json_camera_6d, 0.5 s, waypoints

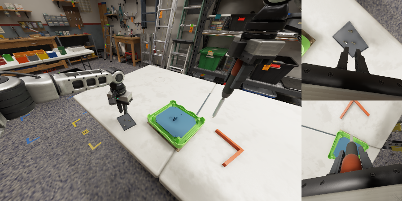R 262 -60 323, 0 78 62, -15 61 -78, 35. L -151 59 554, 0 79 61, -96 -16 22, 17. Base. Head -6 38. Camera 476, 0 -79 -62
{"right": {"position": [0.262, -0.060, 0.323], "rotation": [0.988, 0.094, -0.119, -0.152, 0.613, -0.775], "gripper": 0.035}, "left": {"position": [-0.151, 0.059, 0.554], "rotation": [-0.274, 0.589, -0.760, -0.962, -0.165, 0.218], "gripper": 0.017}, "base": [0.000, 0.000, 0.000], "head": [-0.104, 0.664]}

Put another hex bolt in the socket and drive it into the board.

{"right": {"position": [0.262, -0.061, 0.323], "rotation": [0.989, 0.095, -0.118, -0.151, 0.614, -0.775], "gripper": 0.000}, "left": {"position": [-0.143, 0.058, 0.581], "rotation": [-0.273, 0.591, -0.759, -0.962, -0.165, 0.218], "gripper": 0.011}, "base": [0.000, 0.000, 0.000], "head": [-0.105, 0.664]}
